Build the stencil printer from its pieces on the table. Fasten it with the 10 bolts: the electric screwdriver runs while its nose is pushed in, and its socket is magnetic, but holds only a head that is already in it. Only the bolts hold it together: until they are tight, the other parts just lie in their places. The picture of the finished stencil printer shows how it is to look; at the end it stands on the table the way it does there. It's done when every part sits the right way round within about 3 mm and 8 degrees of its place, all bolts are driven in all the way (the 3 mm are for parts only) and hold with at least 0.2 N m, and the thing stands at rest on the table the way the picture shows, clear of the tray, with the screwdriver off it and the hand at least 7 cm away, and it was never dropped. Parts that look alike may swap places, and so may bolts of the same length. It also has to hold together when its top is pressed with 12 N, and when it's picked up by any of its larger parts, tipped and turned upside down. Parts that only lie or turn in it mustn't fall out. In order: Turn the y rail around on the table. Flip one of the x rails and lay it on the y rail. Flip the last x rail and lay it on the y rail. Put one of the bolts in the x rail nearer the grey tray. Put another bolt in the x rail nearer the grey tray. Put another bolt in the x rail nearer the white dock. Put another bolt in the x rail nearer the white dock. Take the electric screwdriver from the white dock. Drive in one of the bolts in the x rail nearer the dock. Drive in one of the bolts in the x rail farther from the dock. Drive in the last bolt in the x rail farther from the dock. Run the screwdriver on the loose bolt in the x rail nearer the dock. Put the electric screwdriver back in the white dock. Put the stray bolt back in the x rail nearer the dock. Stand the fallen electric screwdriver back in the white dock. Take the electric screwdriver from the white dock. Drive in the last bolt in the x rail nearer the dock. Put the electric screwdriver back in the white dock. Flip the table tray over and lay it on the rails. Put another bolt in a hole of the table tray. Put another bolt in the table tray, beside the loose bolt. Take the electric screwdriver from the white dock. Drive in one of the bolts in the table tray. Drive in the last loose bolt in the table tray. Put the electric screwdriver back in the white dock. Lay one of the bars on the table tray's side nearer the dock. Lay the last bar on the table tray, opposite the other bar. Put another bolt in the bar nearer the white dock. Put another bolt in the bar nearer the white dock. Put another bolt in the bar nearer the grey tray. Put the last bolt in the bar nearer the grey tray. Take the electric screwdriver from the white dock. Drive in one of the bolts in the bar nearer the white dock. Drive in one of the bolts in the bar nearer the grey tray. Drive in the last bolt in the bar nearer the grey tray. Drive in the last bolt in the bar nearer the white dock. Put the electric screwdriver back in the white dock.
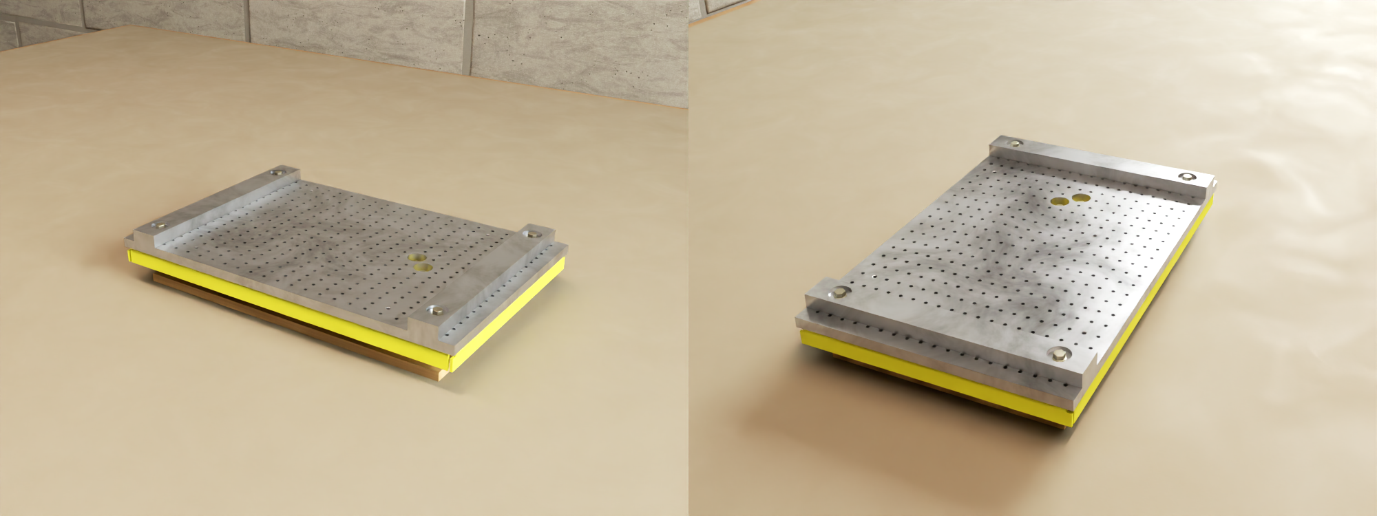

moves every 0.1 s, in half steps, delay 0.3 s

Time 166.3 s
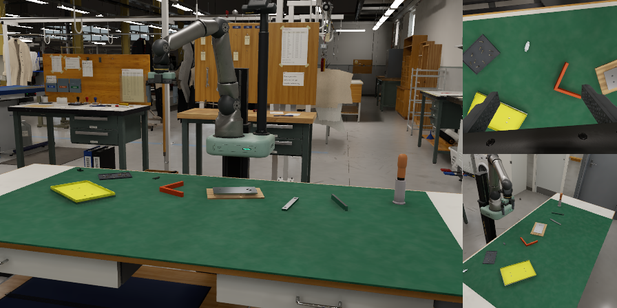C511 R427547755499600500597500477110e488461818

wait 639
R502502499
R505506495500502500500
R512512491500506500500
R522520485500512500500
R534528479500514500500
R543536473500518500500
R553542467500524500500
R560550463500526500500
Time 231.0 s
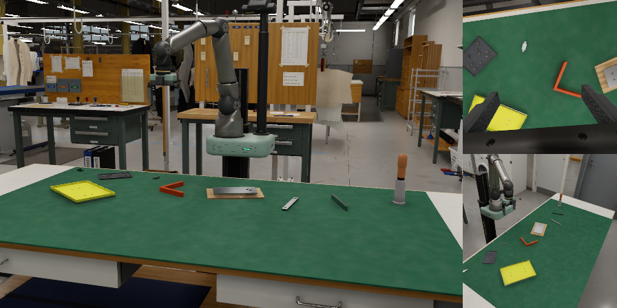C511 R430549753500600500596500472110e488461817

R564554462500528500500
R566554462500530500500
R568554463500528500497
R571554461498528500500
R569552461498530500500
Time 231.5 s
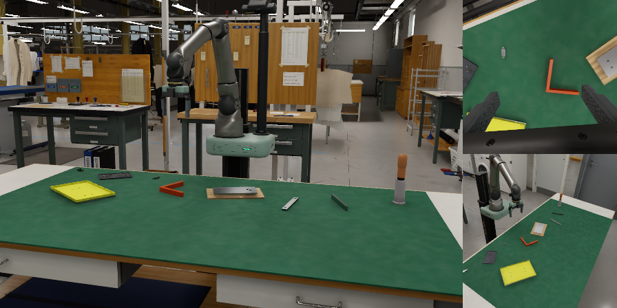C511 R445562744500600500587501451110e488462812

R564552462500530500500
R563556459500528500500
R564556462498528500500
R566554462498530500500
R566554462500530500500
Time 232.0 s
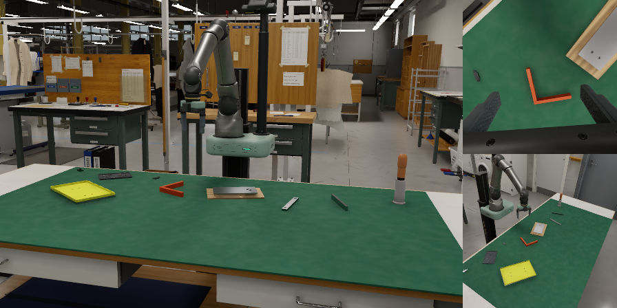C511 R464577733499600501570501428107e489465802

R565554458500528500500
R565554458498528500500
R565554458498528500497
R565554460500528500507
R564552466500528500500
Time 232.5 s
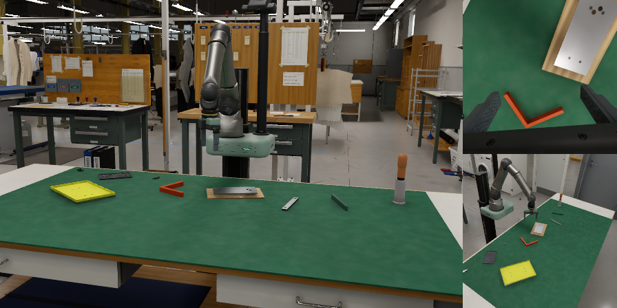C511 R483593722499600501547501412107e492471787

R559550469498526500500
R551544469498522500500
R543534475500518500500
R533526483500514500500
R519518488498508500500
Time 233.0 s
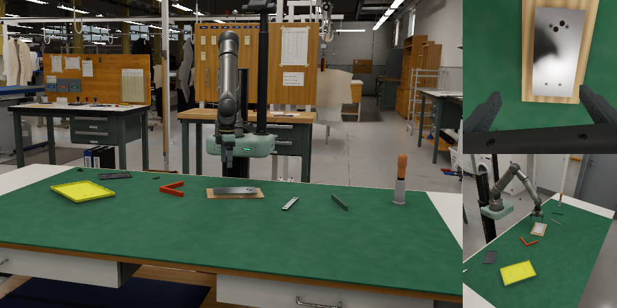C511 R501608712500600500521500402104e501481771

R510510492498504500500
R505504497
hold
hold
hold
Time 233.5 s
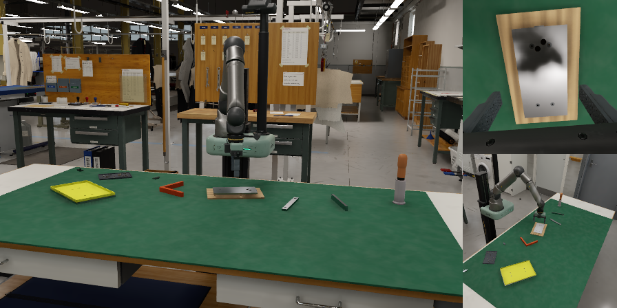C511 R508614708500600500510500401104e507486765

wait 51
R500508498
R499520498
R497538495
R497552495
R497558495
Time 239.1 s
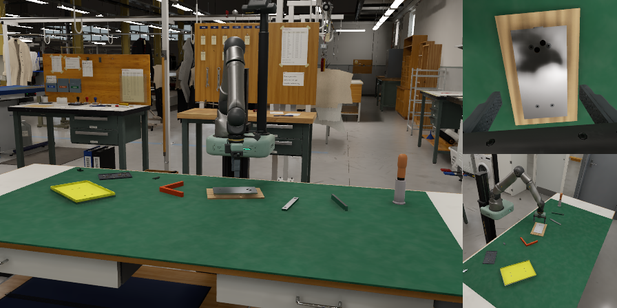C511 R509615707500600500510500400104e507487765

R497554495
R499542498
R498528500
R498516500
R500510500
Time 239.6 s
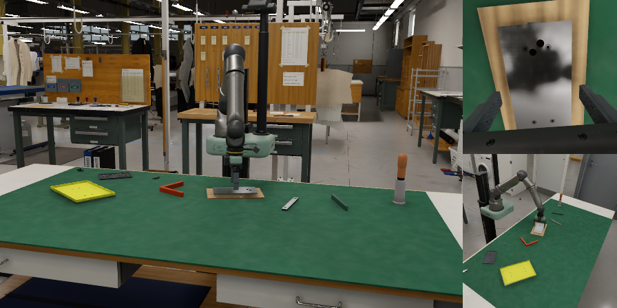C511 R508629706500600500510500400104e507495757

R502506500
hold
hold
hold
hold
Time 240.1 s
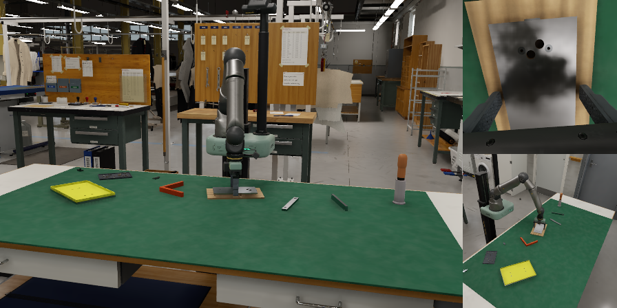C511 R507633706500600500510500400104e507498755

hold
hold
hold
R500500500500500500460
R500500500500500500460
R498500500500500500490
R498500500500500500490
R500500500500500500490
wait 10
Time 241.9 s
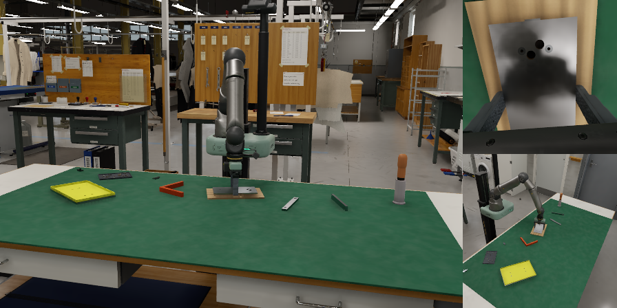C511 R508633706500600500510500400091e507498755

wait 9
R500498500
R500496500
R500494500500494500500
R500490500500488500500
R500490500500484500500
R502488500500478500500
R500490500500472500500
R500492502500468500500
R500496502500466498500e477500501
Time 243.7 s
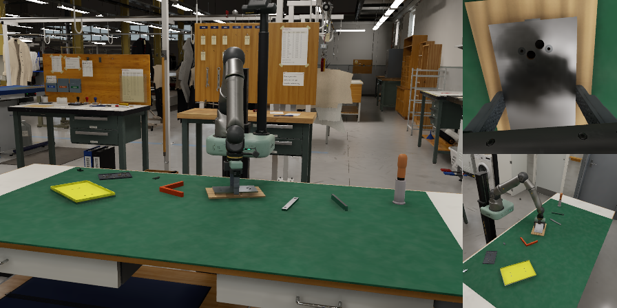C511 R508632706500600500518500402091e506497755

R500496500500464500500
R500498500500464500500
R502498500500464500500
R500498500500464500500
R500498500500464500500
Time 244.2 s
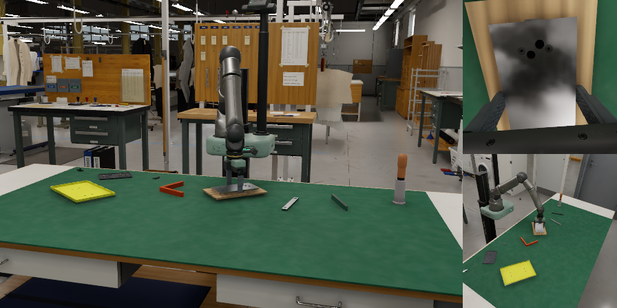C511 R507631706500600500544500410091e502497756

R502498500500464500500
R500498500500464500500
R500498500500464500500
R500498502500464500500
R501498502500464500500e478502499
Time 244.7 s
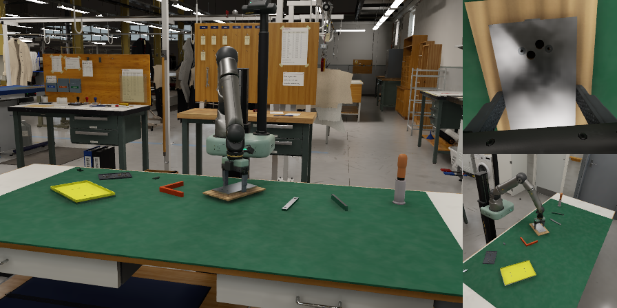C511 R508631706500600500576500435091e498497756

R502498500500464500500
R500498500500464500500
R500498500500464500500
R500498502500464500500
R500498500500464500500
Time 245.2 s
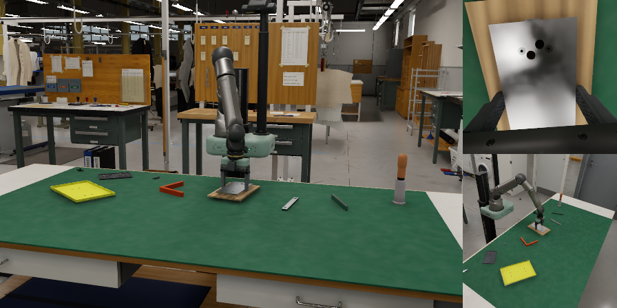C511 R508631706500600500594500466091e493498756

R500498500500464500500
R500496500500464500500
R501496502500464500500
R501498502500464500500
R500500502500466500500
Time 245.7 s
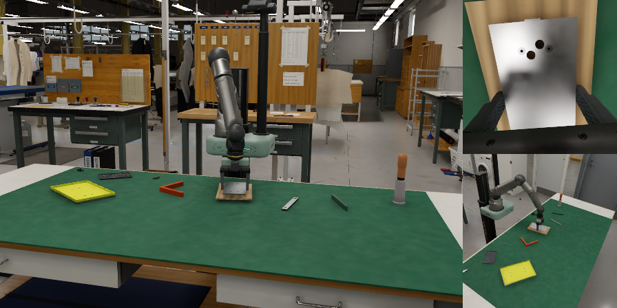C511 R508631706500600500600500501091e489499755

R500498500502466500500
R500498500502464500500
R502498500500464500500
R500498502498464500500
R500498500500464500500
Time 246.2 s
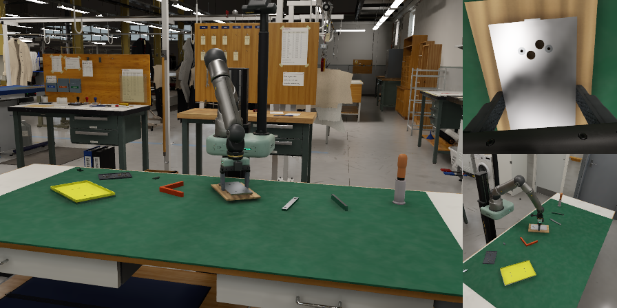C511 R508631706499600500594501535091e486500755

R500498500500464500500
R502496500500464500500
R500496502500464500500
R500498500500464500500
R500498502500464500500
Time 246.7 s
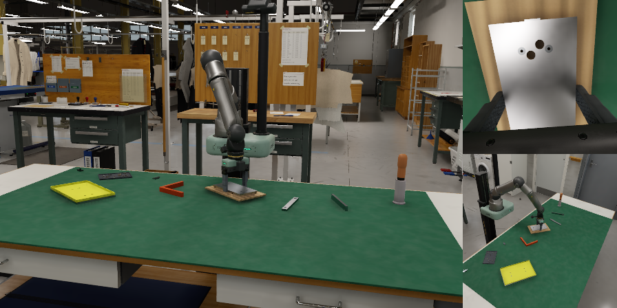C511 R508631706500600500575501566091e482501755

R500498500500464500500
R500500500500466500500e478512499
R500500500500468500500
R500502502500474500500
R502504500500480500500
